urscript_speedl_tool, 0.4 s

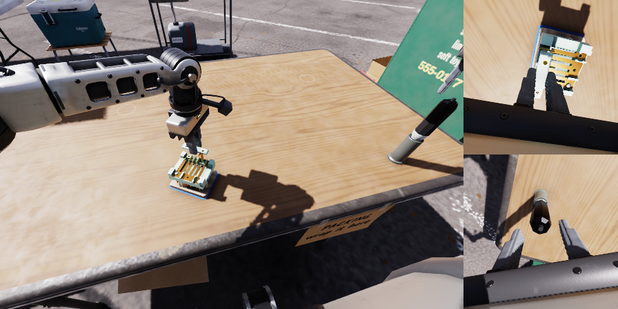R 534 255 412, 0 100 0, -73 0 69, 52. L -97 383 360, 0 100 -1, -35 -1 -94, 15. Base. Head -15 49. Camera 495, 0 75 66, 100 0 0

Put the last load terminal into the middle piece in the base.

speedl(in_tool([0.000, 0.000, 0.000, 0.00, 0.00, 0.00]), a=5) # right
rq_move(133) # right
speedl(in_tool([0.000, 0.000, 0.038, 0.00, 0.00, 0.00]), a=5) # left
rq_move(233) # left
set_base([0.000, 0.000, 0.000])
set_head([0.00, 0.00])
